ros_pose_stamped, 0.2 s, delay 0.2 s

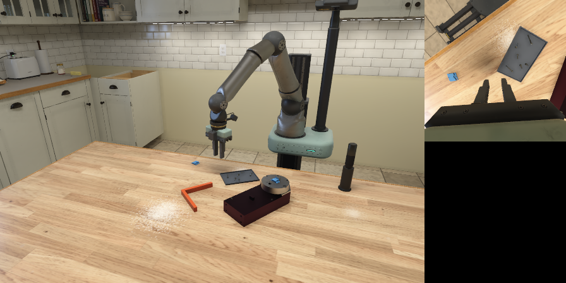R 487 -256 98, -1 0 -100, 44 90 0, 27. Base. Camera 1518 95 608, -87 -32 -38, -34 94 -2
pose: {position: {x: 0.4870, y: -0.2563, z: 0.0977}, orientation: {x: -0.225, y: -0.974, z: -0.001, w: 0.004}}
gripper: {position: 0.0267}
base: {forward: 0.0000, left: 0.0000, turn_left: 0.000}

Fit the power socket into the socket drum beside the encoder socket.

pose: {position: {x: 0.4519, y: -0.3379, z: 0.0738}, orientation: {x: -0.204, y: -0.979, z: -0.001, w: 0.004}}
base: {forward: 0.0000, left: -0.0001, turn_left: 0.000}
